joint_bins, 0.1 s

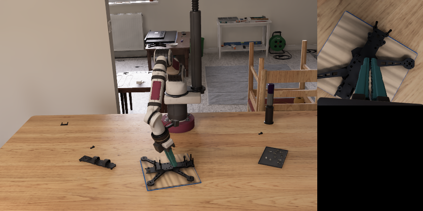R joints 8 55 78 -6 74 13, 429 -1 42, -22 26 -94, 76 65 0, 4. Camera 1703 94 830, -92 -10 -38, -9 99 -6

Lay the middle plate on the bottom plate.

128 127 128 128 129 128 1
